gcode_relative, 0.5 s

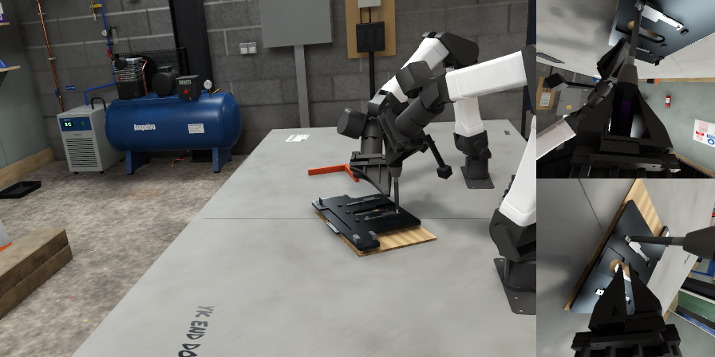R 307 -26 62, 3 69 -72, 12 71 69, 11. L 287 24 160, 50 -61 -62, 78 63 0, 31. Camera 276 1222 540, 25 -91 -32, -97 -23 -10

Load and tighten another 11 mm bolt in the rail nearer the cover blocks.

T1 G91 G1 X0.3 Y0.4 Z0.3
T2 G91 G1 X0.6 Y-0.7 Z-3.1 A0.3 B0.3 C0.0 S20.7
